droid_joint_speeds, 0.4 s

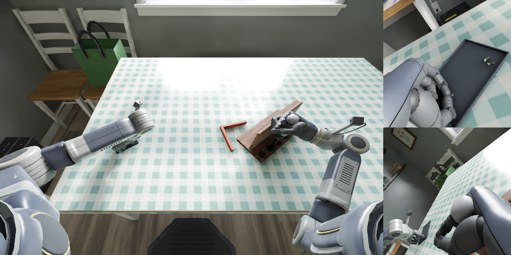R joints 68 27 -32 78 104 -98 10, 436 -270 174, -16 99 -3, 99 16 0, 0, tips 16 22 124, 21 27 114, 6 40 74, -10 38 74, -22 37 72. L joints 44 61 -99 92 32 -110 147, 468 283 -2, 17 3 -98, 9 -100 -2, 0, tips 18 -39 106, 20 -52 108, 6 -44 66, -10 -42 59, -21 -40 54. Torso joints 504. Base. Head 0 53. Camera 106 1 597, 60 0 -80, 0 -100 0

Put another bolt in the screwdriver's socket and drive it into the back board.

[0.00, 0.00, 0.00, 0.00, 0.00, 0.00, 0.00, 1.00, 0.000, 0.001, -0.002, 0.000, 0.000, 0.000, 0.000, 0.000, 0.000, 0.000, 0.000, 0.000, 0.000, 0.000, 0.000, 0.00, 0.00, 0.00, 0.00, 0.00, 0.00, 0.00, 1.00, 0.000, 0.000, 0.000, 0.000, 0.000, 0.000, 0.000, 0.000, 0.000, 0.000, 0.000, 0.000, 0.000, 0.000, 0.000, 0.000, 0.000, 0.000, 0.000, 0.00, 0.00]
